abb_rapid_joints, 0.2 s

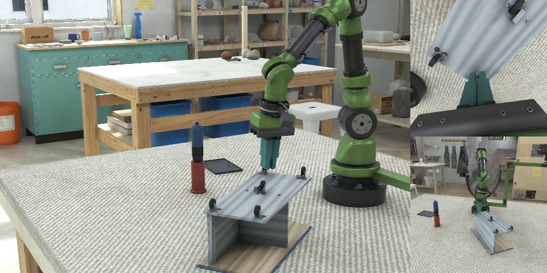R joints 26 4 40 121 -29 66 97, 316 44 157, 3 -11 -99, 99 -9 4, 6. Camera 1087 1149 540, -46 -85 -23, -88 48 -2
MoveAbsJ [25.8,3.9,39.5,121.1,-28.8,65.6,97.1], vmax, fine, tool0;
g_MoveTo 6.1;

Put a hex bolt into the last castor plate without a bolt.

MoveAbsJ [25.7,4.5,39.4,121.7,-28.9,64.2,98.1], vmax, fine, tool0;
g_MoveTo 0.1;
